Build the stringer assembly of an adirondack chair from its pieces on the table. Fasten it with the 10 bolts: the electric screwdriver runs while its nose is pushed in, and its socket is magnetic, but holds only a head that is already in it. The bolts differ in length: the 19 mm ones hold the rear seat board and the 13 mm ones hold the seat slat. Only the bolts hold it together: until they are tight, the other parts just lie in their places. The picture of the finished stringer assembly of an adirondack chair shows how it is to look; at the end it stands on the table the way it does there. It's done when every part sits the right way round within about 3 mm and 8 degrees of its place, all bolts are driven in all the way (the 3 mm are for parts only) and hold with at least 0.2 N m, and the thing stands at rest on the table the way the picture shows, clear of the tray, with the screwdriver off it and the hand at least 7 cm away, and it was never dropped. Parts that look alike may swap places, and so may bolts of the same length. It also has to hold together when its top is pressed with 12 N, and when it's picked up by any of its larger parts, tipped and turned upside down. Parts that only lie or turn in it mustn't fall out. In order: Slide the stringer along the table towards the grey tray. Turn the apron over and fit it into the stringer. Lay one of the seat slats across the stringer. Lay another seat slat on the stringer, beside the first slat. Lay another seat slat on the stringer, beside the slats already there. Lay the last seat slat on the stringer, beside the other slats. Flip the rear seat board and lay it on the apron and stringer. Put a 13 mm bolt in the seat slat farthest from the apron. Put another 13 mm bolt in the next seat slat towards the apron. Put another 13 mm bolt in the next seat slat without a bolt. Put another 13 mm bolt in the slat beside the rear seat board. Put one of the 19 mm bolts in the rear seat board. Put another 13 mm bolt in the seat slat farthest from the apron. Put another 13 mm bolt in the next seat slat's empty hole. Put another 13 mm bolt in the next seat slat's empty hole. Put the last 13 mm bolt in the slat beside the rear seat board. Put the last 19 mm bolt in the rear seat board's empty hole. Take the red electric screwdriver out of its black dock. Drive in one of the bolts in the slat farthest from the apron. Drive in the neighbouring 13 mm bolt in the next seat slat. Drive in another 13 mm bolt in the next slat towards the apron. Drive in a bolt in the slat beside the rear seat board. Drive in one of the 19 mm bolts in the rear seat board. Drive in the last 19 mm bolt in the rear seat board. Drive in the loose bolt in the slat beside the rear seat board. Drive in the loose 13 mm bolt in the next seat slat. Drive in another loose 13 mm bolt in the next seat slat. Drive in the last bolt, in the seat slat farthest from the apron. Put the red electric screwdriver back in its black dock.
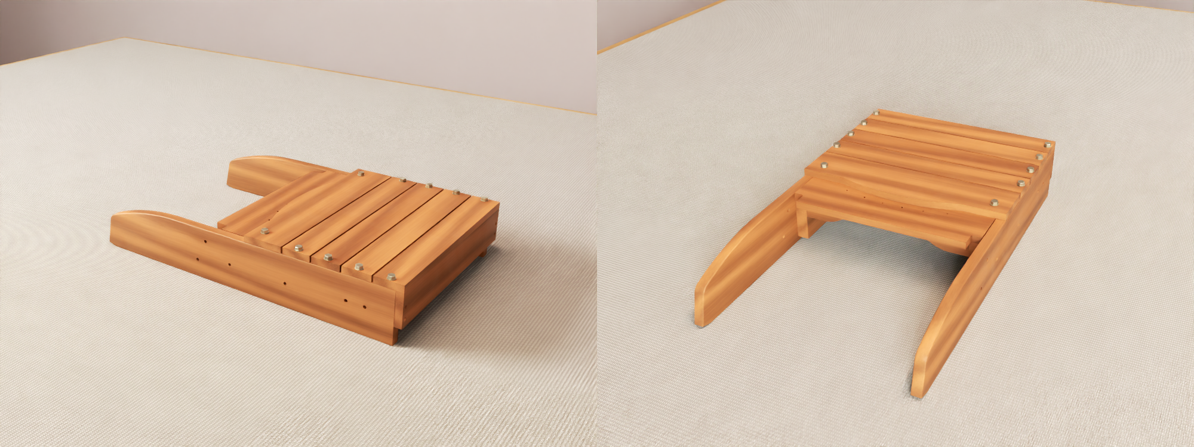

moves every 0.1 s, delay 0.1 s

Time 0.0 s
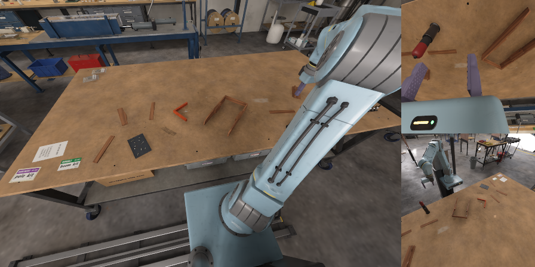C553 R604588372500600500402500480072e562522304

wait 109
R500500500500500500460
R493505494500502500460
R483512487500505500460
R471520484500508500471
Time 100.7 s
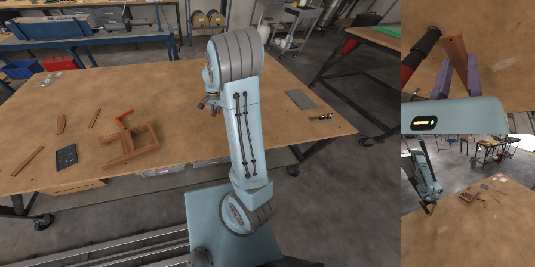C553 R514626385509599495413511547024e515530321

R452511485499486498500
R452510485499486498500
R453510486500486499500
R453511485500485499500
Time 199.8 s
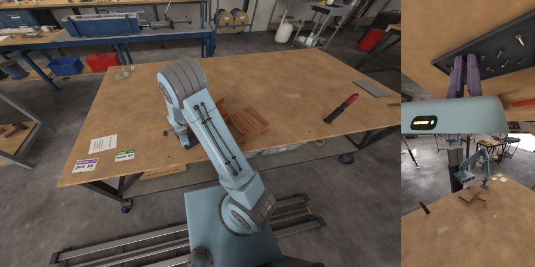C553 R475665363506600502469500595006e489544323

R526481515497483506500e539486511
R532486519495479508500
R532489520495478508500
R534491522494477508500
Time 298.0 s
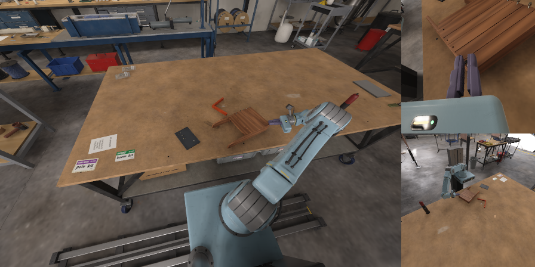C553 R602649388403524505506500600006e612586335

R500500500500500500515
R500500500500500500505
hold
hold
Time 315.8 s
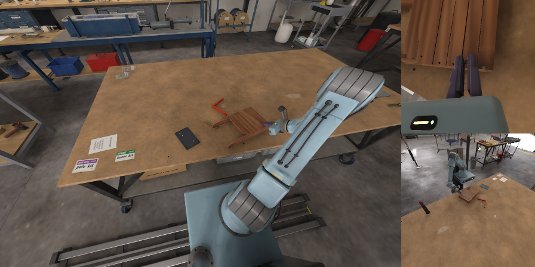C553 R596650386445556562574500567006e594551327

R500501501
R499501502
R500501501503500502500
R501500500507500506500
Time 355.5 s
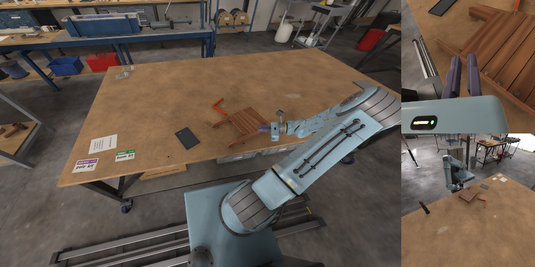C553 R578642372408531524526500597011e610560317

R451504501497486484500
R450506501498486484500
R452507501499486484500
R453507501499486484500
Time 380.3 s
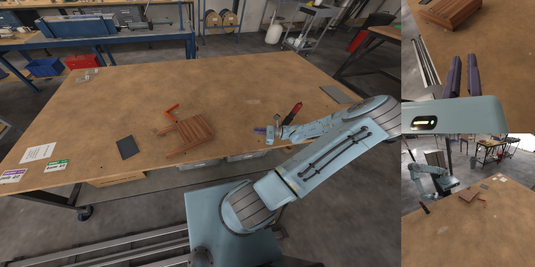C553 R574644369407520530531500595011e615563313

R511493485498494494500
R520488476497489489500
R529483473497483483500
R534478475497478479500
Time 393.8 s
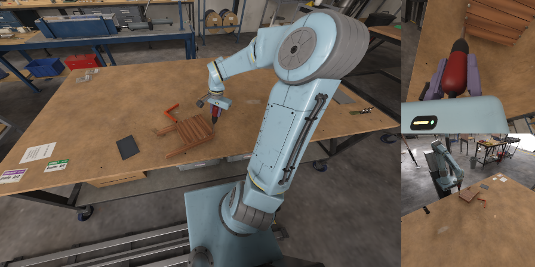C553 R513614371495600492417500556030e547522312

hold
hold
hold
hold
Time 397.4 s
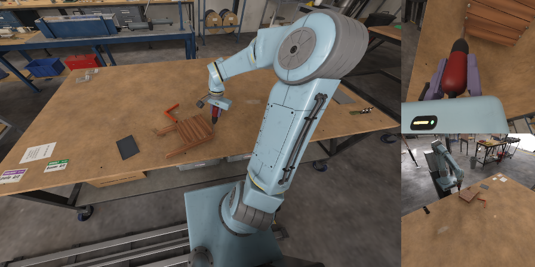C552 R513615371495600493417500556030e547523312

hold
hold
hold
hold
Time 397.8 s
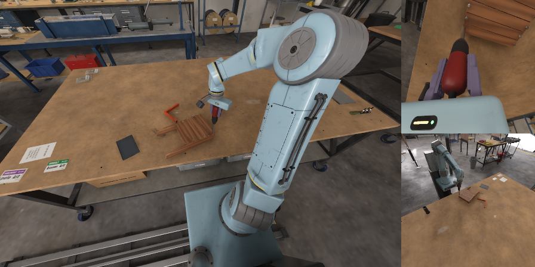C552 R513615371495600493417500556030e547523312

hold
hold
hold
hold
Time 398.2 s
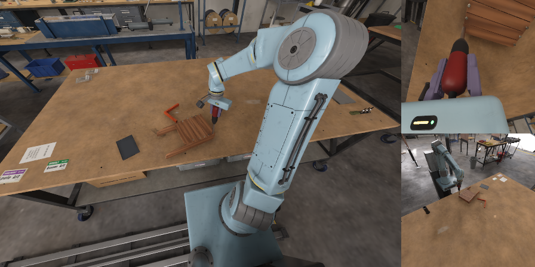C552 R513615371495600493417500556030e547523312

hold
hold
hold
hold
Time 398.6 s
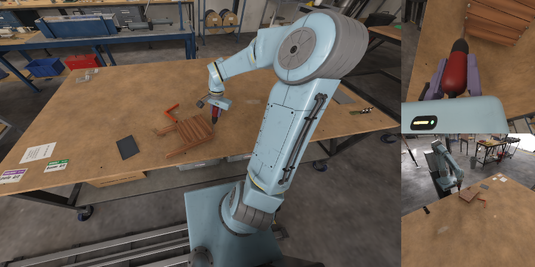C552 R513615371495600493417500556030e547523312

hold
hold
hold
hold
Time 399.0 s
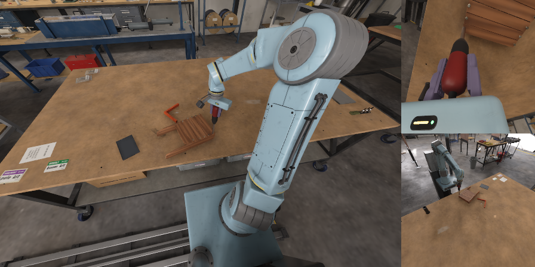C552 R513615371495600493417500556030e547523312

hold
hold
hold
hold
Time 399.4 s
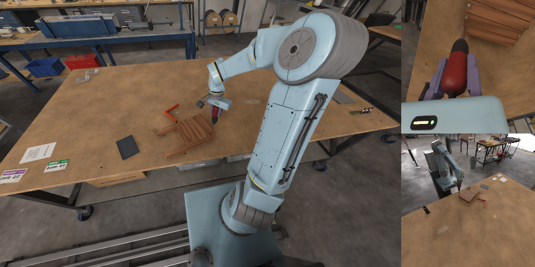C552 R513615371495600493417500556030e547523312

hold
hold
hold
R501501500
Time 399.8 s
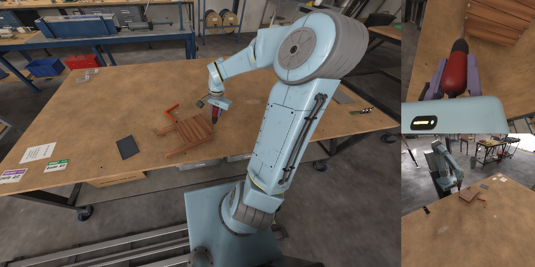C552 R513615371495600493417500556030e547523312

R500498501
R498498502498500498500
R494500505497500495500
R489502508494500492500
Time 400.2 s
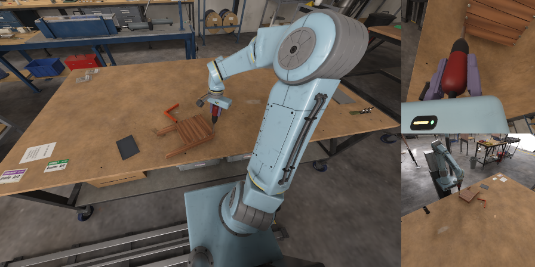C553 R513614372496600491417501555030e547523313

R484503511493500489500
R481505512493500488500
R482505511493500489500
R484506511493500490500
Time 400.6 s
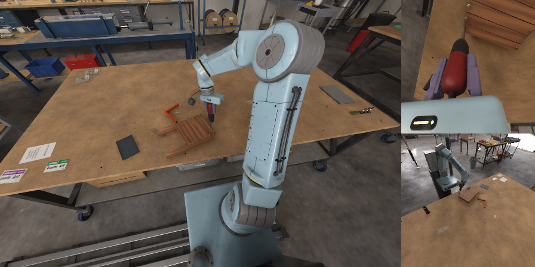C553 R507616376513597481419521554030e540529324

R485506509493501492500
R489503507495500495500e490514518
R494498504497500497500
R499490502
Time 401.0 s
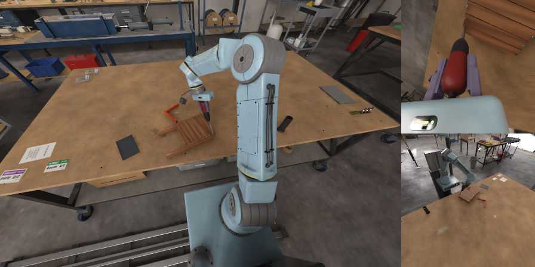C553 R501618379526592472423537551030e533536334

R501482497501500502500
R509475490506500509500
R517473482511500516500
R520478476513500520500
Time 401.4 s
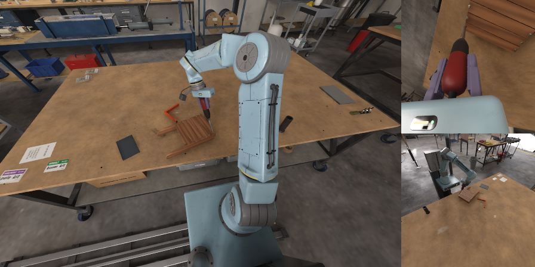C553 R502611378521594474421532552030e535532329

R520486476513500520500
R513499484509500513500e507483458
R506509493504500505500
R500511500
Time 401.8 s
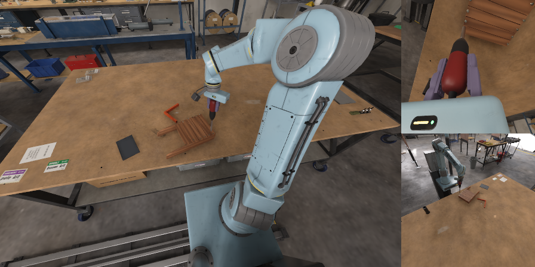C552 R510605370495600492417500556030e543520307

hold
hold
R500499500
hold
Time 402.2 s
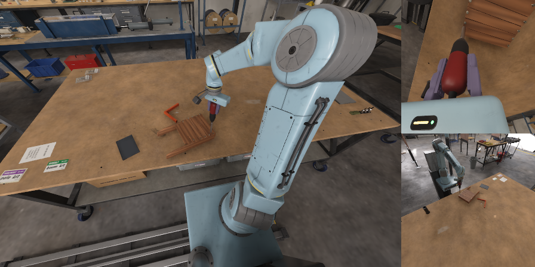C553 R510608369495600492417500556030e543520307

hold
hold
hold
R498503498
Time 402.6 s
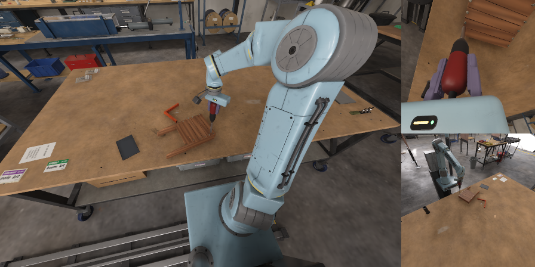C553 R510608369495600492417500555030e543520307

R494508496
R494509496
R497506498
R499504500
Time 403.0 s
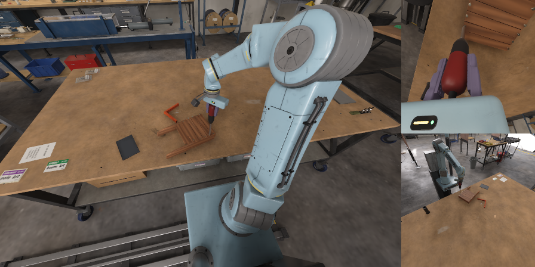C553 R508611368495600492417500555030e543520308

R499502501
R500502500
R501501500
R501501500
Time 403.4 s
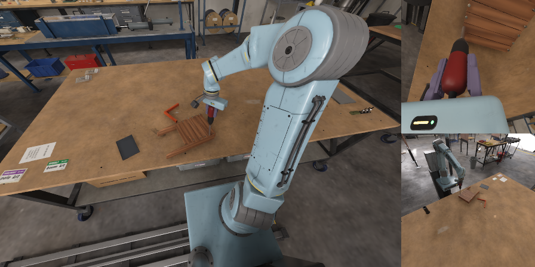C553 R508612368495600492417500556030e543521309

hold
R500502500
hold
hold
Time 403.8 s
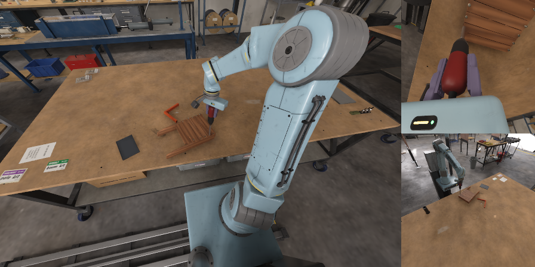C553 R508613368494600492417500555030e543521309

R501502499
hold
hold
R500503500
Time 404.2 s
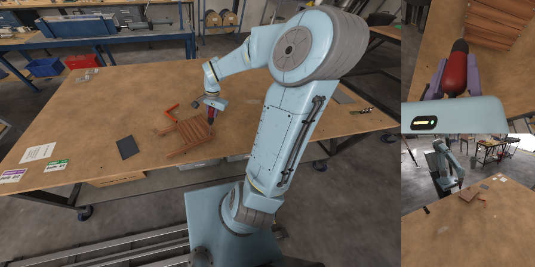C553 R508613368494600493417499555030e543521309

hold
R500503500
hold
hold
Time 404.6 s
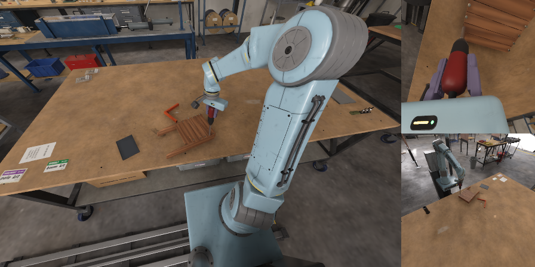C553 R508613368494600493417500556030e543521309

R500503499
hold
R499503500
hold
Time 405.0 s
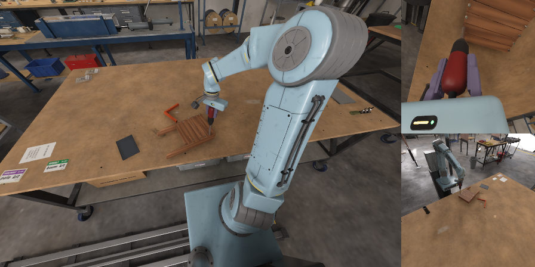C553 R508613368495600493417500556030e543521309

hold
hold
hold
hold
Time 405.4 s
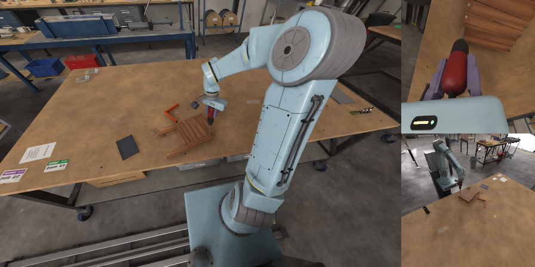C553 R508613368495600492417500556030e543521309

hold
hold
hold
R500503499
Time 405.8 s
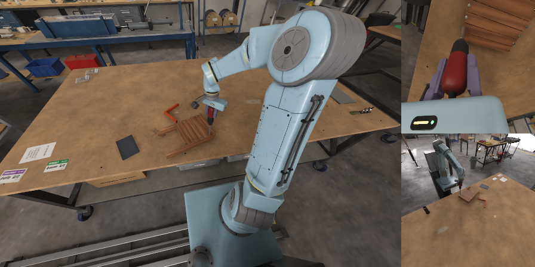C553 R508613368495600492417500556030e543521309

hold
hold
R500503499
hold
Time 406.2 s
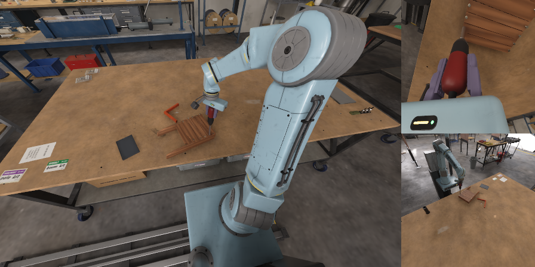C553 R508614368495600493417500556030e543521309

hold
R500503500
hold
R500504500
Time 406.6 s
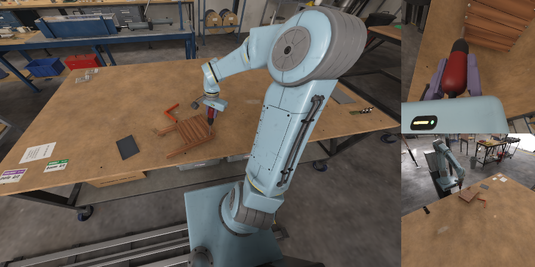C553 R508614368495600493417500556030e543521309

hold
hold
hold
hold
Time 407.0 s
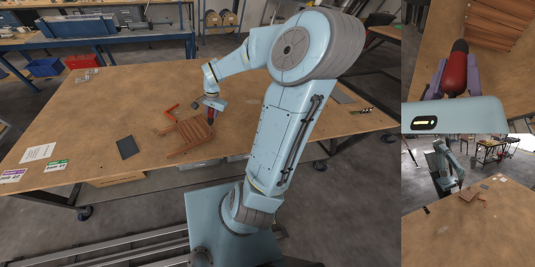C553 R508614368495600492417500556030e543521310

hold
hold
R500504499
hold
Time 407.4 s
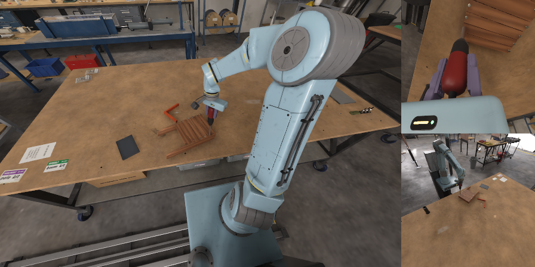C553 R508614368495600492417500556030e543521310

hold
R500504500
hold
hold
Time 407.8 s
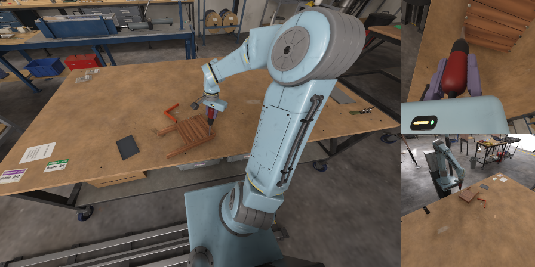C552 R508614368495600493417500556030e543521310

hold
hold
hold
hold
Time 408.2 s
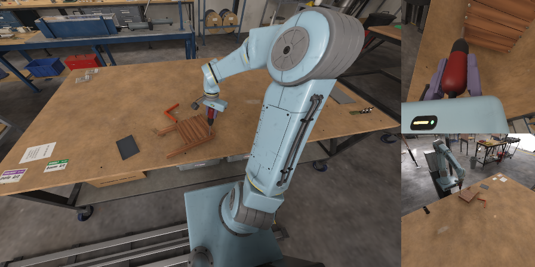C553 R508615368495600492417500555030e543521310

hold
hold
R500504500
hold
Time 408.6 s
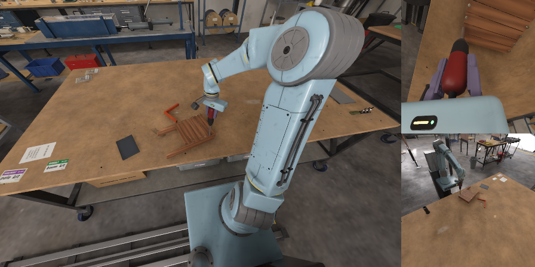C553 R508615368495600492417500555030e543521310

hold
hold
hold
hold
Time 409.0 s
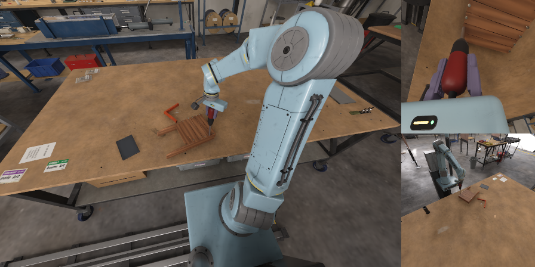C552 R508615368495600492417500555030e543521310

hold
R501504500
hold
hold
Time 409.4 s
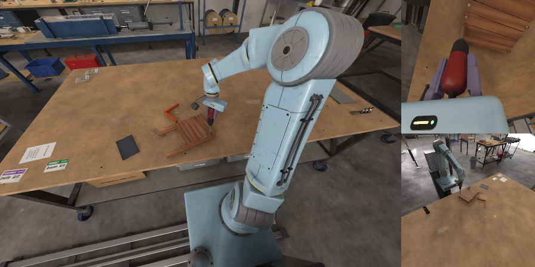C552 R508615368495600492417500555030e543521310

hold
hold
R500502500
R500499500
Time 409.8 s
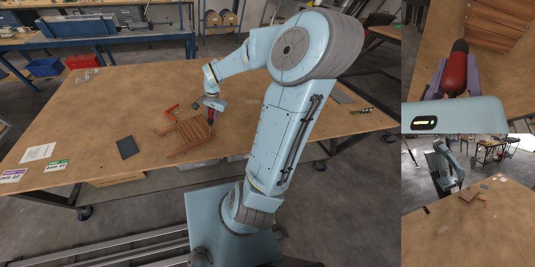C552 R508615368494600492417500556030e543521310

R498498501499500498500
R495500503498500496500
R491502506496500493500
R487502509494500491500
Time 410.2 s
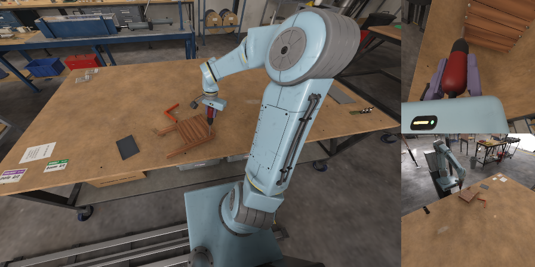C553 R507614369498600491417503555030e542522312

R484503511492500489500
R482505512492500488500
R483506511493500489500
R484507510493500490500
